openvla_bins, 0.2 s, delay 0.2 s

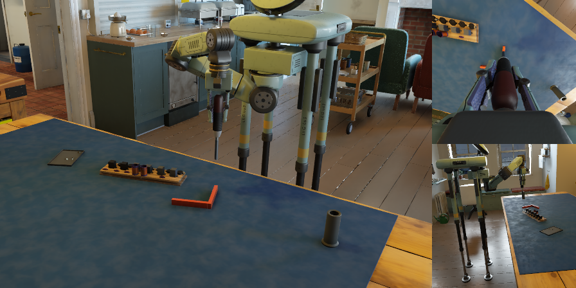R 6 -91 1389, -3 93 37, 100 5 -6, 30. Base. Camera 707, 2 -93 -37

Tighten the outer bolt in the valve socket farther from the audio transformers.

101 121 151 128 153 139 1 128 128 128
